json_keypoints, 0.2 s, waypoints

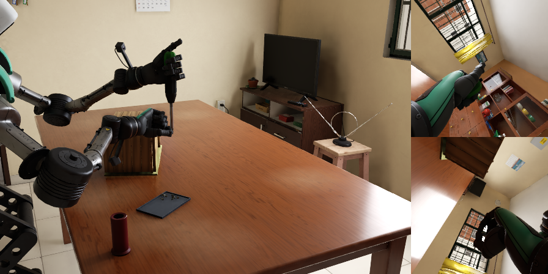R 580 -68 209, 96 -22 -19, 24 97 6, 0, tips 19 39 107, 19 52 108, 6 45 63, -10 43 56, -22 42 51. L 575 -118 428, 12 -96 23, -97 -16 -16, 0, tips 67 -95 79, 21 -37 82, 6 -29 71, -11 -29 71, -29 -43 75. Base. Camera 156 -1243 582, 39 87 -30, 91 -41 0
{"right": {"points": [465.1, -41.5, 231.7, 577.6, -77.7, 208.2, 582.3, -58.3, 209.4], "thumb": [18.9, 39.4, 106.8], "index": [19.4, 51.9, 107.8], "middle": [6.3, 44.8, 62.8], "ring": [-10.0, 43.2, 56.0], "little": [-21.7, 42.0, 50.8]}, "left": {"points": [560.5, -2.4, 399.9, 565.0, -119.8, 426.4, 584.5, -116.6, 429.6], "thumb": [66.9, -94.6, 78.8], "index": [21.3, -37.3, 81.9], "middle": [5.5, -28.6, 71.2], "ring": [-10.6, -29.4, 70.6], "little": [-28.6, -43.5, 75.4]}, "base": [0.0, 0.0, 0.000]}

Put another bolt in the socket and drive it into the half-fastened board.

{"right": {"points": [464.9, -41.5, 232.1, 577.3, -77.7, 208.6, 582.0, -58.4, 209.8], "thumb": [18.6, 43.6, 104.5], "index": [20.2, 47.2, 104.8], "middle": [6.3, 44.8, 62.7], "ring": [-10.2, 42.6, 55.7], "little": [-21.3, 41.9, 50.8]}, "left": {"points": [558.5, -2.8, 400.4, 565.7, -120.0, 427.0, 585.2, -116.3, 430.2], "thumb": [64.0, -95.6, 79.8], "index": [21.3, -36.5, 79.2], "middle": [5.5, -30.8, 66.6], "ring": [-10.6, -31.1, 67.5], "little": [-28.7, -43.3, 74.7]}, "base": [-0.1, 0.0, 0.000]}
